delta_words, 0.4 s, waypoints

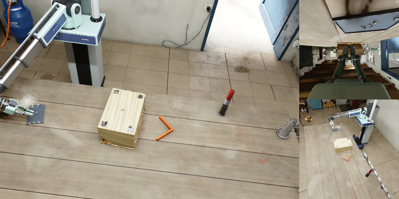R -612 1265 938, 85 53 2, -2 0 100, 6. Base. Camera 1339, 6 75 65, 100 -8 0

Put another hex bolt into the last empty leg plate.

R right 152 up 87 away 24 tipnear 1 ccw 1 tipleft 20 close 1
